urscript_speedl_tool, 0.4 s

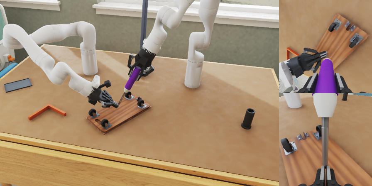R -126 805 1048, 76 64 9, 13 0 -99, 2. L -20 638 1063, -48 88 -7, 86 45 -23, 35. Camera 868, 0 57 82, 100 0 0

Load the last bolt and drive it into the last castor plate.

speedl(in_tool([0.000, 0.000, 0.000, 0.00, 0.00, 0.00]), a=5) # right
rq_move(255) # right
speedl(in_tool([0.001, 0.000, 0.024, 0.00, 0.00, 0.00]), a=5) # left
rq_move(179) # left
